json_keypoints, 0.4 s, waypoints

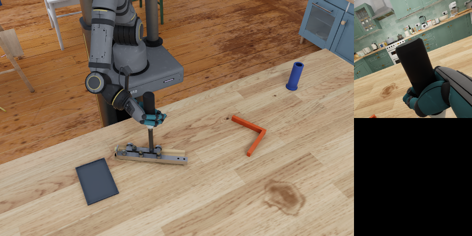R 496 -76 178, 30 87 -38, 94 -34 -4, 0, tips 12 39 101, 18 38 103, 4 37 102. Base. Camera 1116 -384 846, -62 36 -70, 49 87 1
{"arm": {"points": [460.0, -180.9, 224.1, 486.7, -72.7, 178.5, 505.5, -79.5, 177.7], "thumb": [12.1, 38.7, 101.1], "index": [17.6, 38.3, 103.0], "middle": [4.0, 36.7, 101.9]}, "base": [0.0, 0.0, 0.000]}

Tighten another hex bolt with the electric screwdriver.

{"arm": {"points": [459.3, -181.4, 226.4, 486.0, -73.2, 180.7, 504.8, -80.0, 179.9], "thumb": [21.2, 60.7, 89.2], "index": [14.7, 11.0, 82.2], "middle": [4.2, 30.9, 98.1]}}
